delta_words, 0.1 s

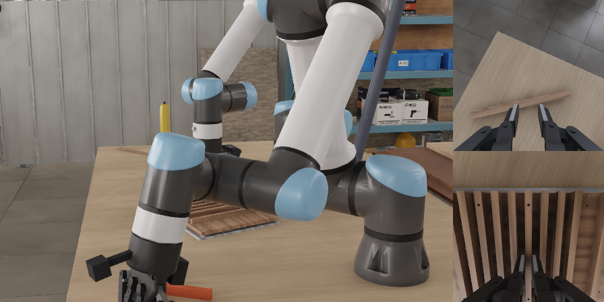R -52 485 1595, -1 100 0, 50 0 -87, 9. L -136 471 841, -23 96 -15, -55 -1 83, 31. Camera 539, 0 23 97, 100 0 0

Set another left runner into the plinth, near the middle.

R down 1 open 15 L right 0
